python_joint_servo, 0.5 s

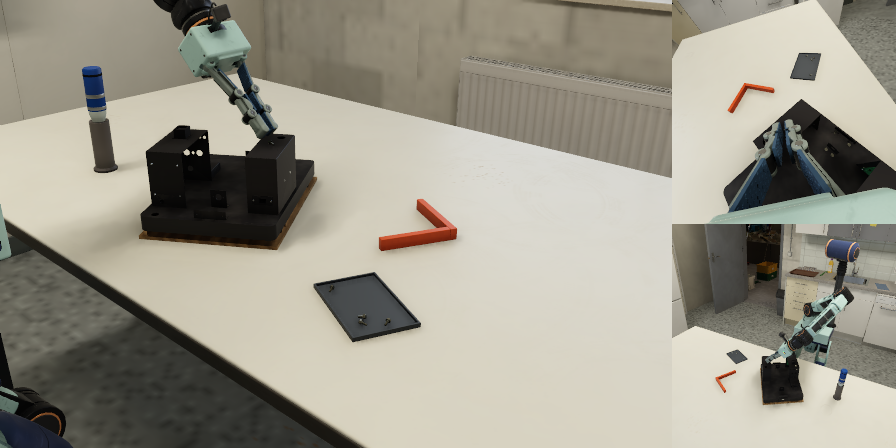R joints -53 53 -60 99 0 50 93, 540 -84 169, 4 -69 -72, -100 -5 0, 7. Torso joints 307. Base. Camera -203 -953 514, 66 62 -42, 69 -73 0
arm.servo_j([-0.924, 0.927, -1.042, 1.727, -0.006, 0.875, 1.630])
arm.gripper.move(0.007)
torso.move(0.307)
base.move(0.000, 0.000, 0.000)

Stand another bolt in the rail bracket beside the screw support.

arm.servo_j([-1.074, 1.302, -1.135, 1.651, -0.114, 0.973, 1.878])
arm.gripper.move(0.000)
